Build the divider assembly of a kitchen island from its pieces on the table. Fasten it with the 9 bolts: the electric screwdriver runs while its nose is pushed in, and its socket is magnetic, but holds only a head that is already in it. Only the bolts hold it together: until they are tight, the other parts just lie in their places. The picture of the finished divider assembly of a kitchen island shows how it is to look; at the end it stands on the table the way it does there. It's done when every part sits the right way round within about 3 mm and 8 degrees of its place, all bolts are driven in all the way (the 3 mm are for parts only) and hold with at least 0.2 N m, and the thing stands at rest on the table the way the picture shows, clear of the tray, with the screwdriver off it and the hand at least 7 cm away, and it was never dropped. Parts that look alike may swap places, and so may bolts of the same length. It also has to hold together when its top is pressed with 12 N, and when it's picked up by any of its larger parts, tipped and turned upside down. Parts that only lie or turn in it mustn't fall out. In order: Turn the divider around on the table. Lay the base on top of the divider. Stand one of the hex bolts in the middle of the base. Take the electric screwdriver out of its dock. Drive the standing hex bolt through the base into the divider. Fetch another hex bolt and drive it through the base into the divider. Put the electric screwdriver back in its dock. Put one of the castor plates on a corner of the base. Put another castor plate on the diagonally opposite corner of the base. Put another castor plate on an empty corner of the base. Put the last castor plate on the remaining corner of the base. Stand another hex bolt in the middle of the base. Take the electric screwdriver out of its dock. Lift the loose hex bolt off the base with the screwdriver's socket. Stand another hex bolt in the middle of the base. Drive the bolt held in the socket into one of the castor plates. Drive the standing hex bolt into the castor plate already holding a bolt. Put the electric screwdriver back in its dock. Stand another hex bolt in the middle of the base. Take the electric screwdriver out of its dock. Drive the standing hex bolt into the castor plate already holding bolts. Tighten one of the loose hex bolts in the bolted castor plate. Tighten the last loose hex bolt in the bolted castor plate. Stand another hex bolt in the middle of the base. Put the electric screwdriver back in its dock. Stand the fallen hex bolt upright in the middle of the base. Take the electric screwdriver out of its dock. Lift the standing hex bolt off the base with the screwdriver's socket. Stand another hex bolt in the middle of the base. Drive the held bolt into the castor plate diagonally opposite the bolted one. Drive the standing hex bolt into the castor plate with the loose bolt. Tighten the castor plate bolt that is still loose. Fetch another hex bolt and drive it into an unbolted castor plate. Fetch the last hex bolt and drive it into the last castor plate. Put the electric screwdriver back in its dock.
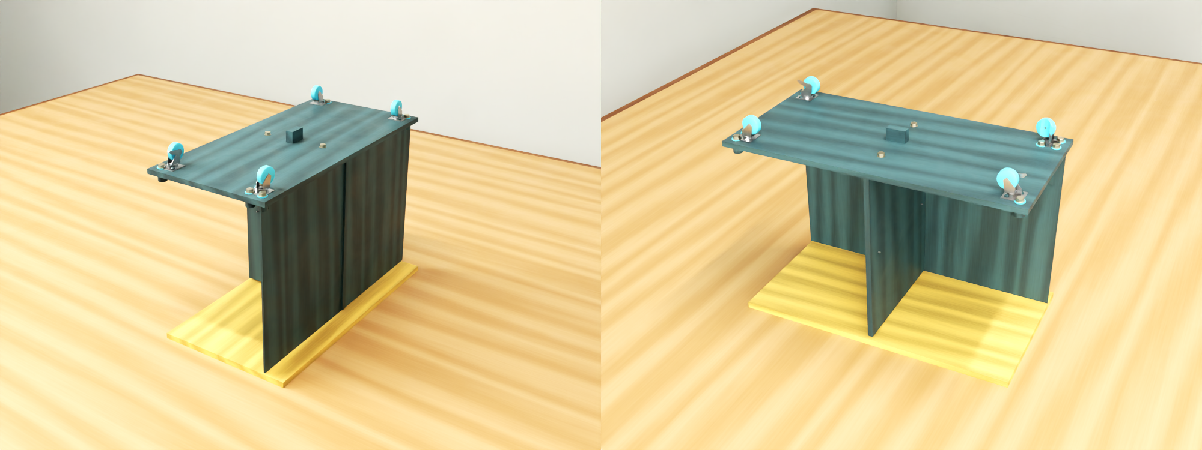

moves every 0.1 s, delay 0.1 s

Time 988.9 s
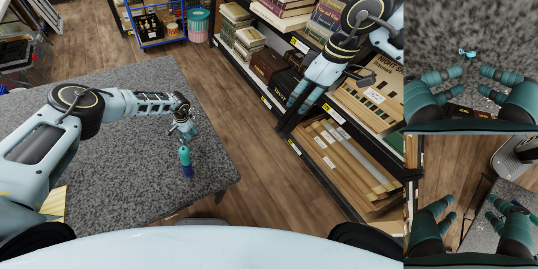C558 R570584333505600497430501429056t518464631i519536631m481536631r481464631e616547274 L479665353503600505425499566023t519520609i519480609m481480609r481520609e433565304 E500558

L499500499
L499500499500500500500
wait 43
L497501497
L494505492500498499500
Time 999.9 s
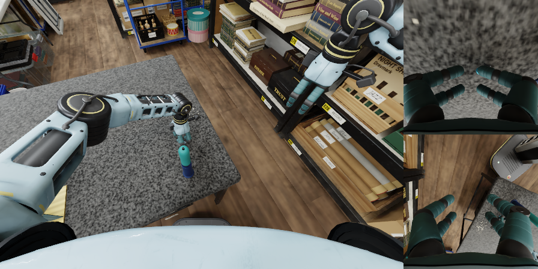C558 R570584333505600497430501429056t518464631i519536631m481536631r481464631e616547274 L473667349489599494542499409019t519517609i519483609m481483609r481518609e435569303 E500558

L496499499500550501500r500499500
L495499499500550501500
L495499499500550501500e493492501
L495499499500548501500
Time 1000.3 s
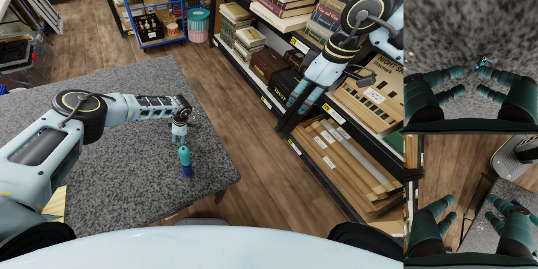C558 R570584333505600497430501429056t518464631i519536631m481536631r481464631e616547274 L472667349486599501488499401018t519517609i519483609m481483609r481517609e433568303 E500558

L496499499500544500500
L497500498500533500500
L498500499500520500500
hold
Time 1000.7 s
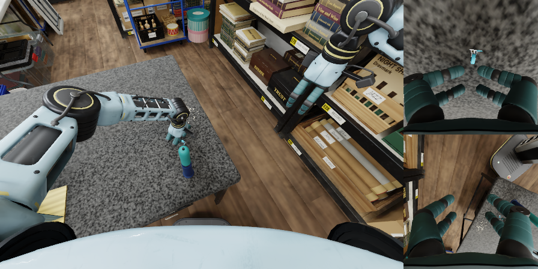C558 R570584333505600497430501429056t518464631i519536631m481536631r481464631e616547274 L470667349488599507443499418018t519517609i519483609m481483609r481517609e430565304 E500558

L499499499
hold
hold
hold
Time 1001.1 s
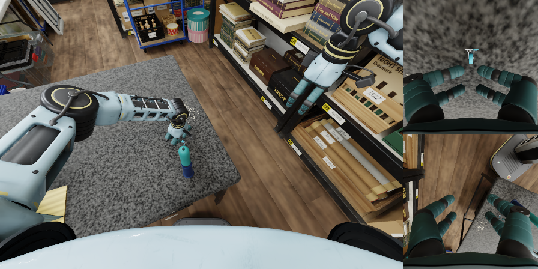C558 R570584333505600497430501429056t518464631i519536631m481536631r481464631e616547274 L470667349488599508436499423018t519517609i519483609m481483609r481517609e430565304 E500558

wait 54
L499499498500497500500
L499498497500489499500
L499497495500479499500r500501500
L499496492499468498500
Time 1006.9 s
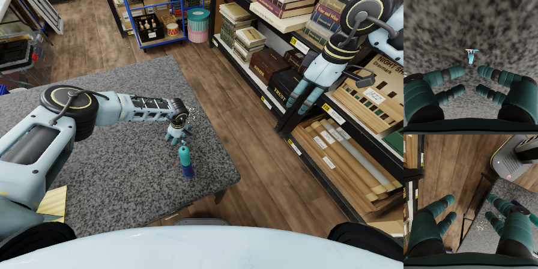C558 R570584333505600497430501429056t518464631i519536631m481536631r481464631e616547274 L470667349488599507441499419018t519517609i519483609m481483609r481517609e430565304 E500558

L499495490499459498500t500501500i500499500m500499500
L499494489499454498500r500501500
L499493489500452497500t500502500i500498500m500498500r500501500
L499493488500451497500t500501500
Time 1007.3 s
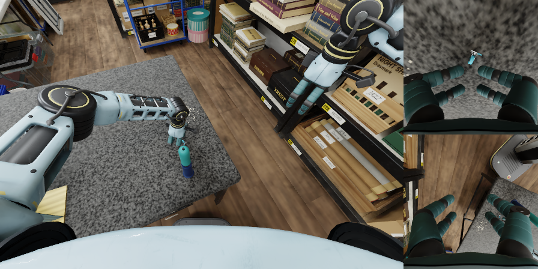C558 R570584333505600497430501429056t518464631i519536631m481536631r481464631e616547274 L470666346488599501481499402019t519518609i519482609m481482609r481518609e429565304 E500558

L499493488500451497500t500501500r500501500
L499494488500451497500m500499500r500501500
L498494488501452498500t500501500i500499500m500499500r500502500
L498495487501453498500r500501500e490495499
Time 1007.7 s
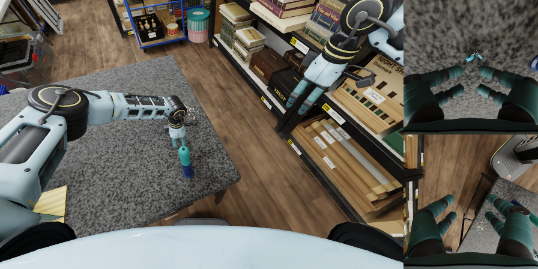C558 R571584333505600497430501429056t518464631i519536631m481536631r481464631e616547274 L471664342492600496534499406022t519519609i519481609m481481609r481519609e426564303 E500558

L498498489501458498500
L499506492501470498500
L499511495501482499500
L499510497
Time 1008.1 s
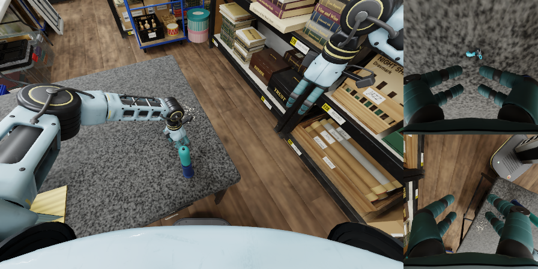C558 R571584333505600497430501429056t518464631i519536631m481536631r481464631e616547274 L471664340496600495570499429023t519520609i519480609m481480609r481520609e423563303 E500558

hold
hold
hold
hold
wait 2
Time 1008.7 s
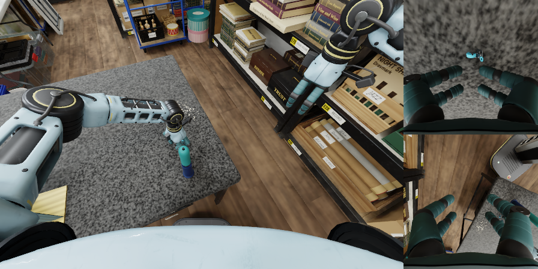C558 R571584333505600497430501429056t518464631i519536631m481536631r481464631e616547274 L471666339496600495573500432023t519520609i519480609m481480609r481520609e423565302 E500558

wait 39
L501501501
L505505504499498500500
L507508506
L506510505
L504510503500499499500
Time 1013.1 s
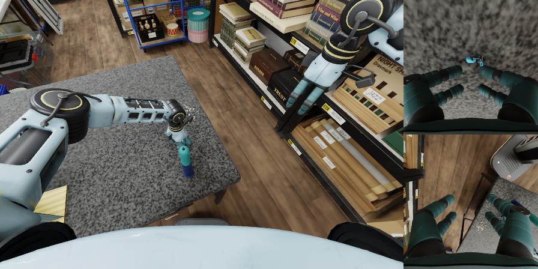C558 R571584333505600497430501429056t518464631i519536631m481536631r481464631e616547274 L472668341496600494574499433023t519520609i519480609m481480609r481520609e425566303 E500558

hold
hold
L499500499501500500500
hold
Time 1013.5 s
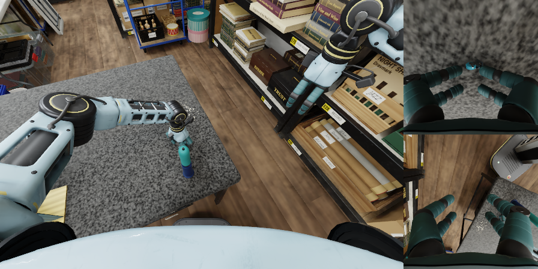C558 R570584333505600497430501429056t518464631i519536631m481536631r481464631e616547274 L473670341497600494575498433023t519520609i519480609m481480609r481520609e427568302 E500558

hold
hold
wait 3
L500502498
L502504496
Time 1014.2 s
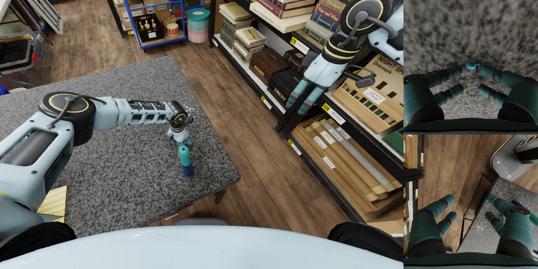C558 R570584333505600497430501429056t518464631i519536631m481536631r481464631e616547274 L473670341497600495575499433023t519520609i519480609m481480609r481520609e427568302 E500558

L504507495
L504508494
L505506494
L505501493
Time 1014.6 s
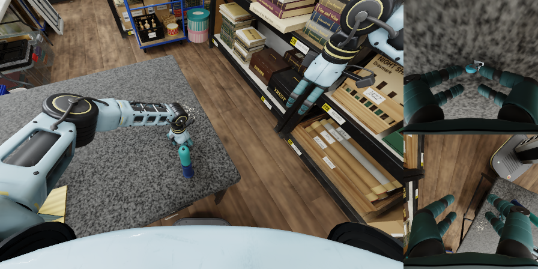C558 R570584333505600497430501429056t518464631i519536631m481536631r481464631e616547274 L474672340497600494575499433023t519520609i519480609m481480609r481520609e428569302 E500558

L505493494500501500500
L503484496500502500500
L501482500499512500500
L499486503499526501500t500499500i500501500m500501500r500499500
